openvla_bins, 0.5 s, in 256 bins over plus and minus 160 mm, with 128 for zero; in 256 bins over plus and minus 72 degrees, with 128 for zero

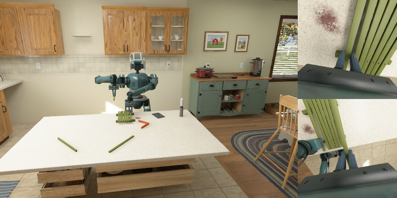R -392 -40 2101, 0 96 29, -99 4 -15, 10. L -212 148 2151, 0 96 30, -100 3 -9, 17. Base. Camera 1568, 0 -96 -29

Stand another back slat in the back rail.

128 128 128 128 128 128 0 127 135 130 127 128 128 0 128 128 128
